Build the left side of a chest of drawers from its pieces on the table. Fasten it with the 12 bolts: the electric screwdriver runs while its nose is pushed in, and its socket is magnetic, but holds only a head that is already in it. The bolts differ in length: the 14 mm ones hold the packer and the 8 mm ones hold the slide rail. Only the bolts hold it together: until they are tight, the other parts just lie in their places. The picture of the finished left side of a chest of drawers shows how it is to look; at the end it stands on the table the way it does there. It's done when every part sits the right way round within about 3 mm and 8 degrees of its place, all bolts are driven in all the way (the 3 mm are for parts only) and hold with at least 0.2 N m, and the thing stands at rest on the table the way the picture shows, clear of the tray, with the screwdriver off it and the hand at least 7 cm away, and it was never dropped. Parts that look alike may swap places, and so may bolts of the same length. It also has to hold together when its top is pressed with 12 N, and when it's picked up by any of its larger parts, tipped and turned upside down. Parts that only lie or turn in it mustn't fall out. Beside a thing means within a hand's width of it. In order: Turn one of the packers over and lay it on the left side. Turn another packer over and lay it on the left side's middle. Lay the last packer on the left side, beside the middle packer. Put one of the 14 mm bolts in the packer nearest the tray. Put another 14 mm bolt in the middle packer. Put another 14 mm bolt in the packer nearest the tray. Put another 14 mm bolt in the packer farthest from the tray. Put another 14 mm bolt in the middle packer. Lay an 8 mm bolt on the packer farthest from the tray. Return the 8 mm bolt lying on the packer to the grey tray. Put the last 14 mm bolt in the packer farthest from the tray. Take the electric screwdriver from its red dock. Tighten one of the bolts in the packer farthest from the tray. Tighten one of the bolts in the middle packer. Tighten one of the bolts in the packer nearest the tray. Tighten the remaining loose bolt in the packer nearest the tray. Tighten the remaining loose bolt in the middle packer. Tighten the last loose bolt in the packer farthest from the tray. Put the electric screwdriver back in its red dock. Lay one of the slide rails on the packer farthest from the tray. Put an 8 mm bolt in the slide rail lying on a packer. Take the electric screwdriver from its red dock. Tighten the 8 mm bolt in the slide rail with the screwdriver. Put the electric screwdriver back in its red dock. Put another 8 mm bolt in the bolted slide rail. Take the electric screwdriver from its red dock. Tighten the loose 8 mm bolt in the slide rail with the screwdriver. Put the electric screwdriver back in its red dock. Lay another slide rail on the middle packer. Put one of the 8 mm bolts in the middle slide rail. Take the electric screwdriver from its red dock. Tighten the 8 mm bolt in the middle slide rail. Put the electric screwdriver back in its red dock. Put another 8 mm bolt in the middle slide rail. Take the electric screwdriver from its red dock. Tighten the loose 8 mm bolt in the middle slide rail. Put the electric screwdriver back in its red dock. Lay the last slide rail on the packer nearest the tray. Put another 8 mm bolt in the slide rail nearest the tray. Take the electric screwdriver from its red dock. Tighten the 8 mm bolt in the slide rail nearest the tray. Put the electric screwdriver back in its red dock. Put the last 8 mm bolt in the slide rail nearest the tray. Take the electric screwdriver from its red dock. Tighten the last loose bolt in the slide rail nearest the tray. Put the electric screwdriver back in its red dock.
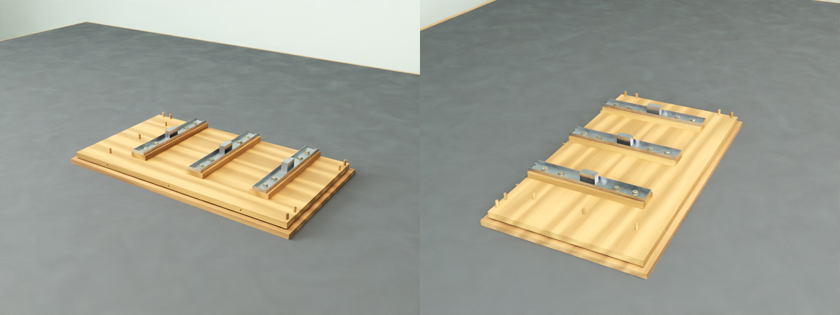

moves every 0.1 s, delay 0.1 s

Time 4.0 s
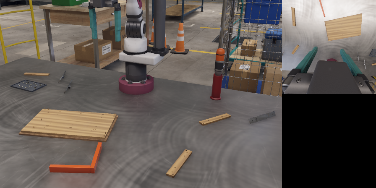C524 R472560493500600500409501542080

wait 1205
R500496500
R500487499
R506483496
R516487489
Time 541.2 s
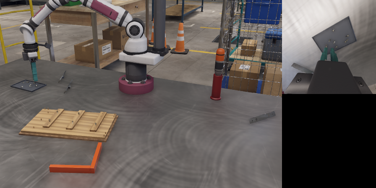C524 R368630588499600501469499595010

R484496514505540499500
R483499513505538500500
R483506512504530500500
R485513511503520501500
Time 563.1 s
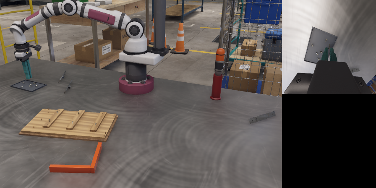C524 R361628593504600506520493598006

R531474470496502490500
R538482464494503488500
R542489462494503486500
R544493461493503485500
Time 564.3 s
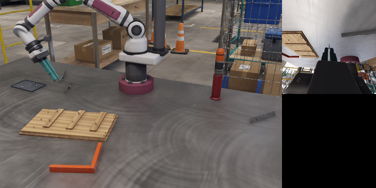C524 R415617544560577477532503595006

R540495460493503483500
R540495459493504483500
R541494459493504483500
R541494460493503484500
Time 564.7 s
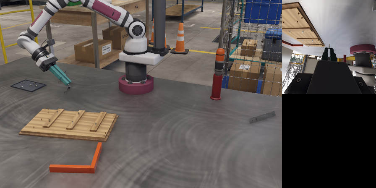C524 R430615528573560469537503593006

R540495460494503484500
R540497459494503485500
R541498459494503486500
R540501461495502486500
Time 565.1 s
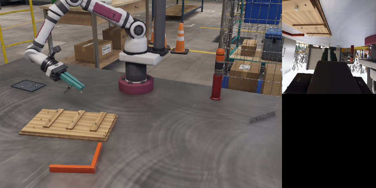C524 R447614511583541462540502592006

R538507464495502487500
R534516470496502489500
R524525479497502492500
R514528487498502495500
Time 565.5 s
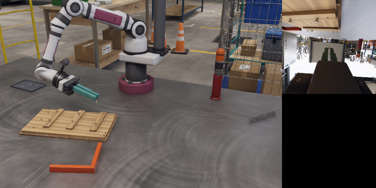C524 R462622498588523459542500591006

R506524494
R502517498
R500511499
R500506499
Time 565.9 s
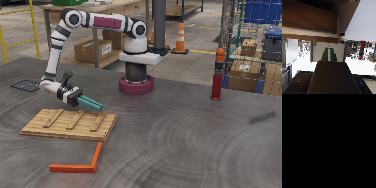C524 R463628497588522458543500590006

hold
hold
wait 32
R499501500
R499501499
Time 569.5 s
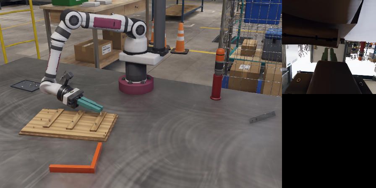C524 R463629497588523458543501590006

R500501499
R500502500
hold
R500502501
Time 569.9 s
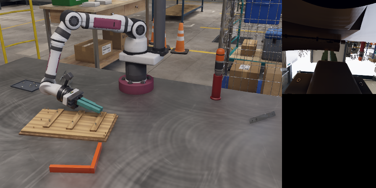C524 R463629497588522458543500590006

hold
R500502500
R500502500
R500503500
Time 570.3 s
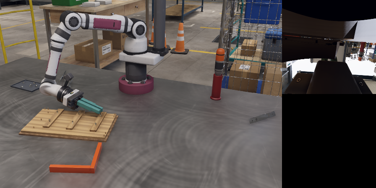C524 R463630497588522458543500590006

R500504500
R500500500500500500500
hold
hold
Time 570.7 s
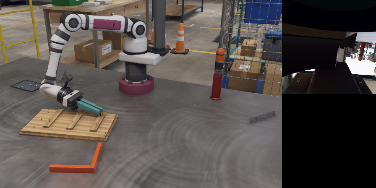C524 R463630497588522458543500590006

hold
hold
hold
hold
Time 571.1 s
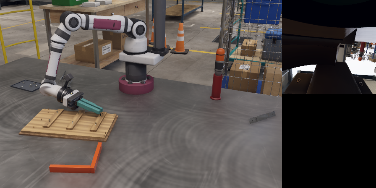C524 R463630497588522458543500590006

hold
hold
hold
hold
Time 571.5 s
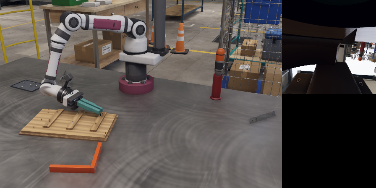C524 R463630497588522458543500590006

hold
hold
hold
hold
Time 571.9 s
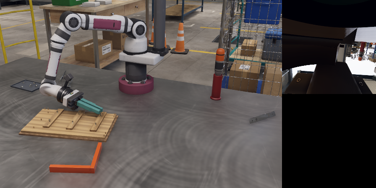C524 R463630497588522458543500590006

R501500500500500501500
R502500500
hold
hold
R501500500
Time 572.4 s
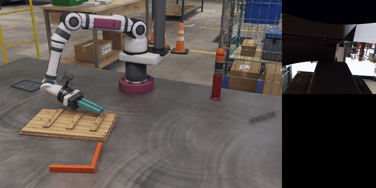C524 R463630497588523458543501590006

hold
hold
R500501500
R500502500
R500502500
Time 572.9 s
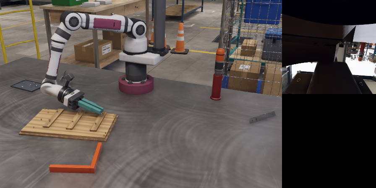C524 R463630497588522458543501590006

R500503500
R500504500
R500500500
hold
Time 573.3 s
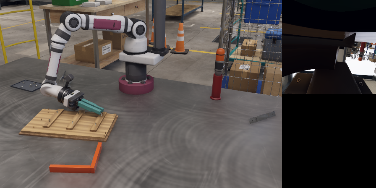C524 R463630497588522458543501590006

hold
hold
hold
hold
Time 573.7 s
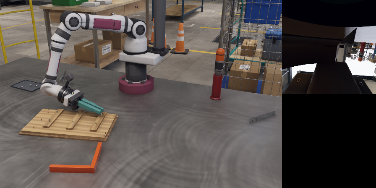C524 R463630497588523458543501590006

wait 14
R499500501
hold
R500501500
hold
hold
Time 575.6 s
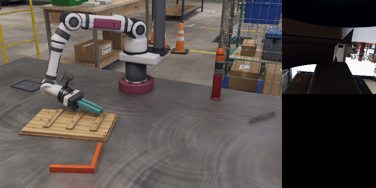C524 R463631497588522458543501590006

R501501499
R501502499
R500503500
R500504500
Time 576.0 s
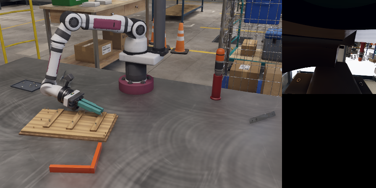C524 R463631496588522458543501590006

R500500500500500500500
hold
hold
hold
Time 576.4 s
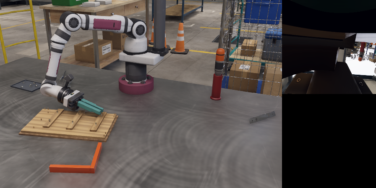C524 R463631496588522458543501590006

hold
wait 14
R499499499
R499498499
R499499500500500501500
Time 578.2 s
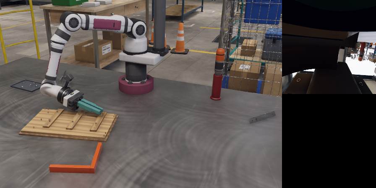C524 R463630496588522458543501590006

hold
hold
R500501499
R500502500
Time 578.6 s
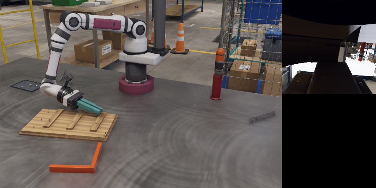C524 R463631496588522458543501590006

R500502500
R500502500
R500502500
R500503500
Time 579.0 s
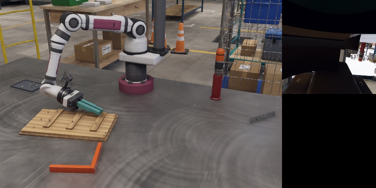C524 R463631496588522458543501590006

hold
R500500500
hold
hold
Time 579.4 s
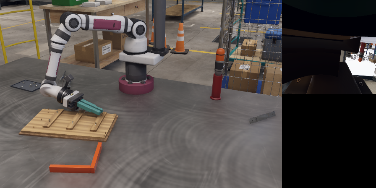C524 R463631496588523458543501590006

hold
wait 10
R501499501
R500497501
R500495500
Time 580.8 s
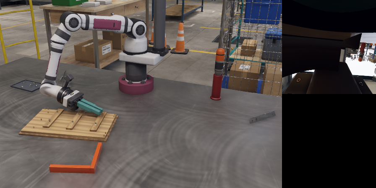C524 R463631496588523458543501590006

R500496500
R501497500
hold
R500500501
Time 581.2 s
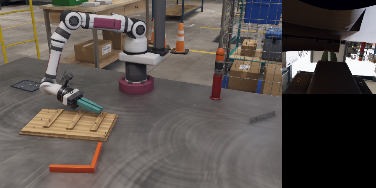C524 R463629496588523458543501590006

R500500501
hold
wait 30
R500500500499500500500
R499500500494500500500
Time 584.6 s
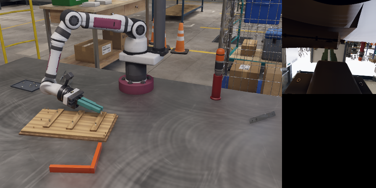C524 R463629497588522458543502590006

R499500499491500500500
R500500499493500500500
R500501500496500500500
R500503500
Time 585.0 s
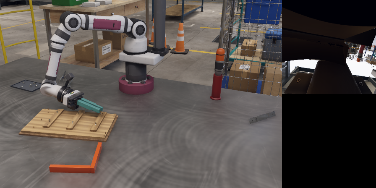C524 R463629496588518456543510590006

R500504500499500500500
R500504500
hold
R499502501
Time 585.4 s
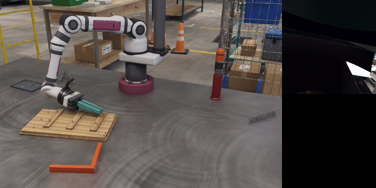C524 R463631496588518456543512590006

R499503501
R500503500
R500503500
R500502500
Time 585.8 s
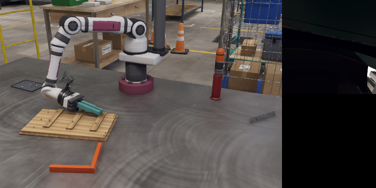C524 R463632497588517456543512590006

R501502501
hold
R500501500
hold
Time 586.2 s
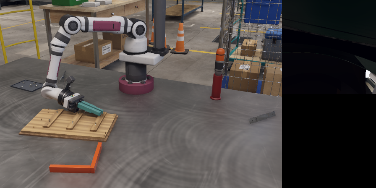C524 R463632497588519456543512590006

hold
hold
hold
hold
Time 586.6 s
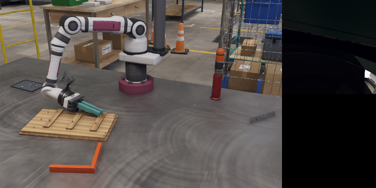C524 R463632497588519456543511590006

hold
hold
hold
hold
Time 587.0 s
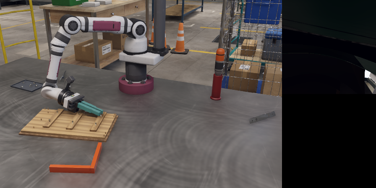C524 R463632497588519456543511590006

hold
hold
hold
R501500500499500499515
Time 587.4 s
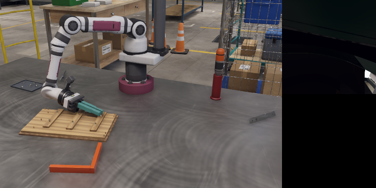C524 R463632497588519456543511590006

R501500500499500499504
hold
hold
hold
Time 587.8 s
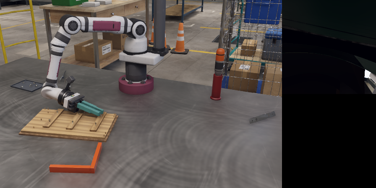C524 R463632497588518455543512589010

hold
hold
hold
hold
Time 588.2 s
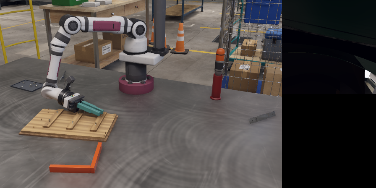C524 R463632497588518455543512589010

hold
hold
hold
hold
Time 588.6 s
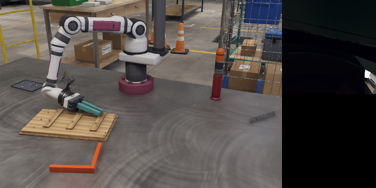C524 R463632497588518455543512589010

hold
hold
hold
hold
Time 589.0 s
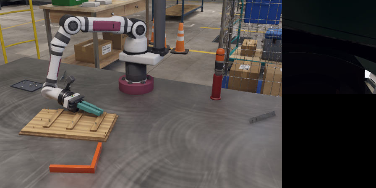C524 R463632497588518455543512589010

hold
hold
hold
hold
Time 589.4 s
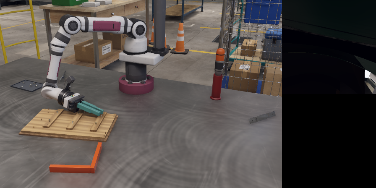C524 R463632497588518455543512589010

hold
hold
hold
hold
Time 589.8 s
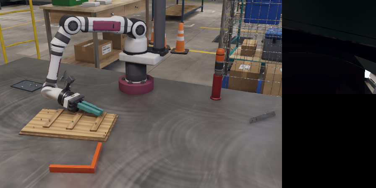C524 R463632497588518455543512589010

hold
hold
hold
hold
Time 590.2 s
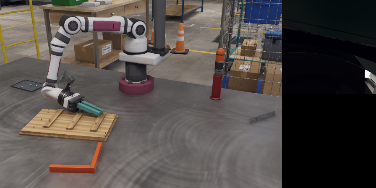C524 R463632497588518455543512589010

hold
hold
hold
hold
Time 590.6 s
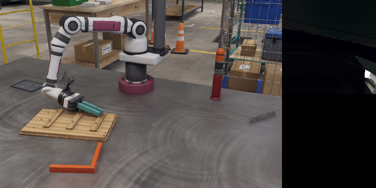C524 R463632497588518455543512589010

hold
hold
hold
hold
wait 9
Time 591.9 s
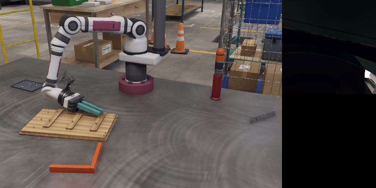C524 R463632497588518455543512589010

hold
hold
hold
hold
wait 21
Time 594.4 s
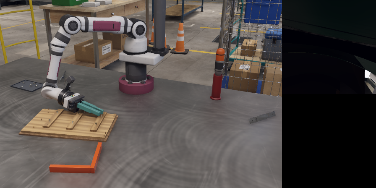C524 R463632497588518455543512589010

hold
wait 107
R500497500
R500489500
R503480501498499501540
